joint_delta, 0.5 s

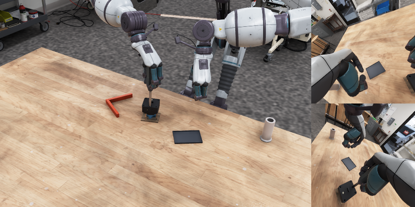R joints 99 39 -87 105 73 -50 7, 699 17 954, 2 1 -100, 50 87 2, 24, tips 13 34 152, 34 76 154, 8 80 154. L joints 109 51 -100 118 56 -87 108, 654 200 934, -15 -12 -98, -78 -60 19, 1, tips 24 -42 133, 27 -74 135, 9 -54 93. Torso joints 481. Base. Camera 1772 676 1699, -71 -42 -56, -52 85 3

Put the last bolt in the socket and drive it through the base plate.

R492499496495495506496485t511532489i498485494m500484493 L501499501498501500498499t500500500i500500500m500500500 B500500500
